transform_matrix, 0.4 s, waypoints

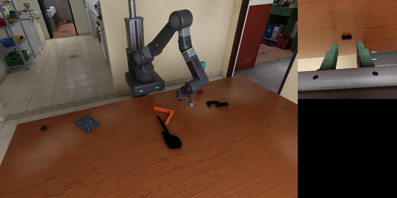R 386 148 29, -68 4 -74, -5 -100 0, 36. Base. Camera 1305 -374 703, -80 25 -55, 33 94 -4
matrix: 0.735 -0.052 -0.676 0.386 -0.038 -0.999 0.036 0.148 -0.677 -0.001 -0.736 0.029; gripper: 0.036
base: 0.000 0.000 0.000

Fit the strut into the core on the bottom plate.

matrix: 0.955 -0.035 -0.295 0.388 -0.034 -0.999 0.010 0.148 -0.295 0.000 -0.956 0.029; gripper: 0.035
